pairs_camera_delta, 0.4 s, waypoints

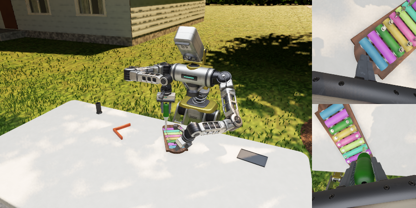R 64 45 1447, 2 90 43, -99 -5 15, 36. L 123 258 1326, -36 60 71, 72 -31 62, 0. Base. Camera 835, -2 -90 -43

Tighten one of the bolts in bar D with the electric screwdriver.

R: position x=+1 y=-14 z=-6 rotation rx=-0.1 ry=+1.8 rz=+0.9 grip=-10 | L: position x=+0 y=+3 z=+2 rotation rx=+0.0 ry=+0.1 rz=-0.2 | base forward=+0 left=+0 turn_left=+0.0
